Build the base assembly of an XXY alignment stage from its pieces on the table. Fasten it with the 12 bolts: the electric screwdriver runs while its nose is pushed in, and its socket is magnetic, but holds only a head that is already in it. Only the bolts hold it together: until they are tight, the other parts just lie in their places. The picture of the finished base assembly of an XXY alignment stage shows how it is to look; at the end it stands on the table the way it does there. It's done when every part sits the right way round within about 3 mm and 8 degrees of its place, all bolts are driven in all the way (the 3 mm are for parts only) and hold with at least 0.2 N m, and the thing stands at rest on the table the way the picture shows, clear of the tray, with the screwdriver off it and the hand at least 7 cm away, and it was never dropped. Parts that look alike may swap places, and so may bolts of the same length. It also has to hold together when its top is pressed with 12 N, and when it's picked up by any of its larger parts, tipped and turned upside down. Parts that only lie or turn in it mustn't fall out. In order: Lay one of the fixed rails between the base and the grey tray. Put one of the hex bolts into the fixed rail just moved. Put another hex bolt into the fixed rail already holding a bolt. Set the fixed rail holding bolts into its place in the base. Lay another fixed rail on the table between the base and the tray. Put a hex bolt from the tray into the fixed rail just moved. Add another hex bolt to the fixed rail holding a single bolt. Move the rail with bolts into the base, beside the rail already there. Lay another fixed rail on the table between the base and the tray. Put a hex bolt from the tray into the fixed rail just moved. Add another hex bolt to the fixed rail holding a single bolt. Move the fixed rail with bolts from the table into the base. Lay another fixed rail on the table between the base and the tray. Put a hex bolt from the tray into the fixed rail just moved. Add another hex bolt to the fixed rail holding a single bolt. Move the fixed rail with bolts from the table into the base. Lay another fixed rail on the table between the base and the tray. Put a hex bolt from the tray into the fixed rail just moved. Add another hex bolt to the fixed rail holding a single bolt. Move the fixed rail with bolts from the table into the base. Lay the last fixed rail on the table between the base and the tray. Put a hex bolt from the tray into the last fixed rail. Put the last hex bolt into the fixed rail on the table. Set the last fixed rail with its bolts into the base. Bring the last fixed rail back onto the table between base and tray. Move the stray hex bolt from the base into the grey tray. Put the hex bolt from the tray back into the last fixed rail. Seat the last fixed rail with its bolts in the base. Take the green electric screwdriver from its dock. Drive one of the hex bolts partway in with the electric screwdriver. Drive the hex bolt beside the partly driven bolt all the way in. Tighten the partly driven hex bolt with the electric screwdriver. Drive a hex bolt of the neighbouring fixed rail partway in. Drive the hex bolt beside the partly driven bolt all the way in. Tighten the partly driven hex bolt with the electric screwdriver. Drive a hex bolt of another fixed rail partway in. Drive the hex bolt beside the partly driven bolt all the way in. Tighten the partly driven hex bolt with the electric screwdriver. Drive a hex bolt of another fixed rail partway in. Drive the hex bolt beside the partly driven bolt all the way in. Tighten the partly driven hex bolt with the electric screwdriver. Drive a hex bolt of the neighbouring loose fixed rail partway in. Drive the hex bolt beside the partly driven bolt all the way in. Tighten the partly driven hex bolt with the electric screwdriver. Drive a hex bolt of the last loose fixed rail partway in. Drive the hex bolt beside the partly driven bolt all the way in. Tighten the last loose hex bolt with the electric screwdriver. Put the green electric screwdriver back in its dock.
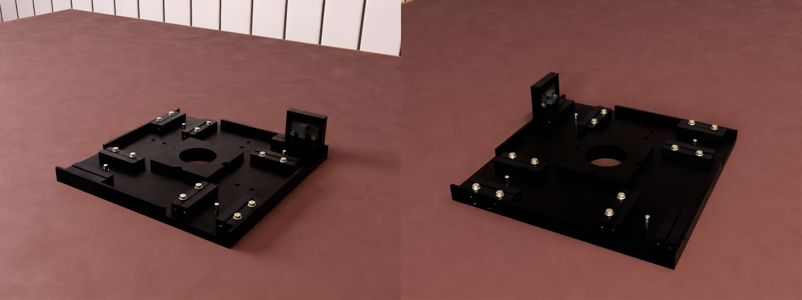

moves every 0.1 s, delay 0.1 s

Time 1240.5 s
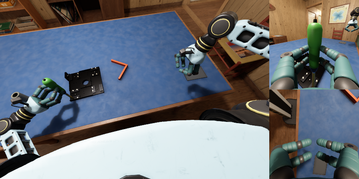C564 R555607328473596491468499595009t519487609i519513609m481513609r481487609e620551275 L405613304561498579579500439022t519520630i519481630m481481631r481519630e425613207

L499505499i501538477m501541473
Li501538477m501541473
L499505499i501538477m501541473
Li501538477m501541473
